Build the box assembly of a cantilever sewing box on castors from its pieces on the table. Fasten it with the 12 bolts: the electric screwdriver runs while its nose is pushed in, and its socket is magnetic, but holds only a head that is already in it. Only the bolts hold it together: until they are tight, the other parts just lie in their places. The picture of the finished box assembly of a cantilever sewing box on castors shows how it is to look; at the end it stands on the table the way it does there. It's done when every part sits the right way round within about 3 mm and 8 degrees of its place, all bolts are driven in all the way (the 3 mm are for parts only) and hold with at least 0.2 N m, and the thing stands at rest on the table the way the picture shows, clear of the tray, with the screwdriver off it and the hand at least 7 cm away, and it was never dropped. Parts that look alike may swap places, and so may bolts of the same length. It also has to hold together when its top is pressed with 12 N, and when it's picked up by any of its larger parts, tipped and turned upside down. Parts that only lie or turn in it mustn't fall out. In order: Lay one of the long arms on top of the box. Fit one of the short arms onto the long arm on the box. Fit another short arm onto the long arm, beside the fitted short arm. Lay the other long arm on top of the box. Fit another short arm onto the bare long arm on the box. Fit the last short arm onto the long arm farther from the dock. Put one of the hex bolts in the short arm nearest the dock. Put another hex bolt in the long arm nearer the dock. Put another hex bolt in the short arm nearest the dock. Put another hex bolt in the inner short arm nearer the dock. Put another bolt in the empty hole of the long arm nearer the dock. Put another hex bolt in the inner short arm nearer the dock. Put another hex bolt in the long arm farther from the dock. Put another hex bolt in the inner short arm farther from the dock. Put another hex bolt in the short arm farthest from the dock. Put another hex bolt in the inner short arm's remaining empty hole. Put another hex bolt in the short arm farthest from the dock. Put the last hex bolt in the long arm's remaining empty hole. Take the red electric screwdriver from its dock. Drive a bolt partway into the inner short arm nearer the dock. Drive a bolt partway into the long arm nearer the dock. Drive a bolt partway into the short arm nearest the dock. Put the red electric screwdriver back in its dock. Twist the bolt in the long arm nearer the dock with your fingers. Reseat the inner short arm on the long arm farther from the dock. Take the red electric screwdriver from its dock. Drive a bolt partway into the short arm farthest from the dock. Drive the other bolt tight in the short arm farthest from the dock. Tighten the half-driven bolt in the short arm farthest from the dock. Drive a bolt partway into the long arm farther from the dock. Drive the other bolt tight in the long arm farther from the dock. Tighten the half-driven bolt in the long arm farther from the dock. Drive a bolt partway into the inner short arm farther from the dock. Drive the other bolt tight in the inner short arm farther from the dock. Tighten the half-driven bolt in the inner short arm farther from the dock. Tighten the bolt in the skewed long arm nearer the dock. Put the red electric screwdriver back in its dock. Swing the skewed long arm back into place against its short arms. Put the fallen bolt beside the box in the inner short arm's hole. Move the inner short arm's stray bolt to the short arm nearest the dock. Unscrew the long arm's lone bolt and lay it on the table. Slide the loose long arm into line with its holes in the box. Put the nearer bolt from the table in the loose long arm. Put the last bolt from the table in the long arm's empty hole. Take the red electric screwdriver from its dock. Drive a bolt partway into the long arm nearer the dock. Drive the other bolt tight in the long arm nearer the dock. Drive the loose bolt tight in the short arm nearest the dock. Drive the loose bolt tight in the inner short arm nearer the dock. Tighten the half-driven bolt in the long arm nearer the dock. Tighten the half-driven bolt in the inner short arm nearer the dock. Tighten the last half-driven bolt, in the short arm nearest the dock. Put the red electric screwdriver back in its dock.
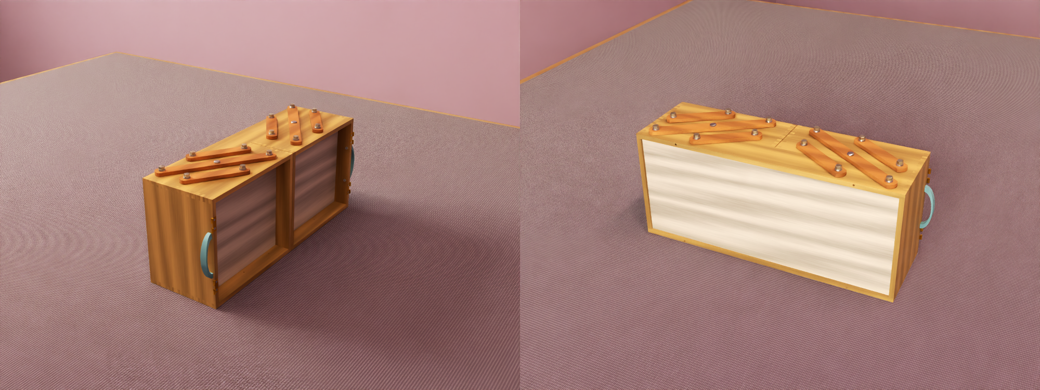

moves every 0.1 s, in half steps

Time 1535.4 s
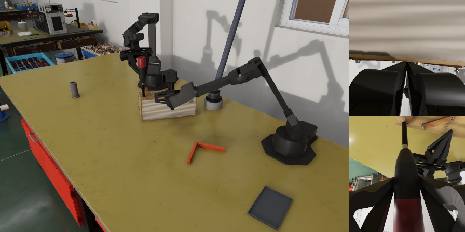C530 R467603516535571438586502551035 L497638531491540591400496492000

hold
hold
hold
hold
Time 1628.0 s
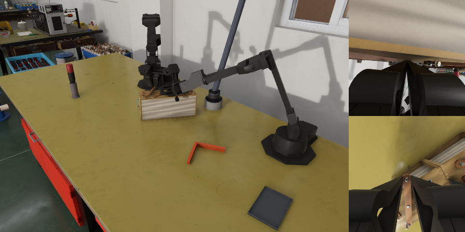C530 R474633547498600505595504470012 L495637543466552578407493465000

hold
hold
hold
hold
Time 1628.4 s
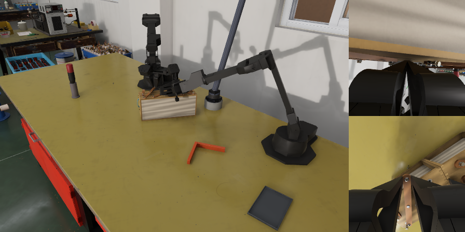C530 R474633547498600505595504470012 L495637543466552578407493465000

hold
hold
hold
hold
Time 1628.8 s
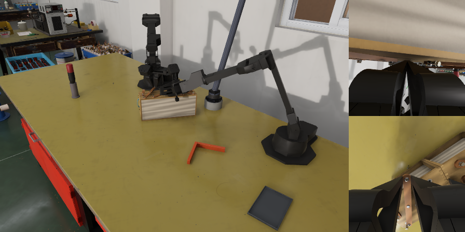C530 R474633547498600505595504470012 L495637543466552578407493465000

hold
hold
hold
hold
